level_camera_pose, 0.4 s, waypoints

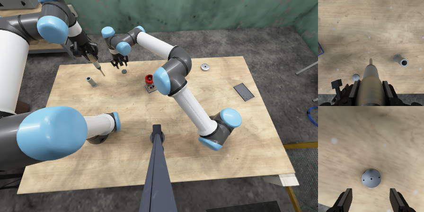R -308 757 676, 0 100 -1, -90 0 -43, 60. L -389 507 517, 0 100 0, -100 0 -6, 37. Camera 839, 0 92 38, 100 0 0
R423689419500600499410500457060 L403627379500600500400500494037

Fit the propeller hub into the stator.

R423702419 L403626379500600500400500494028
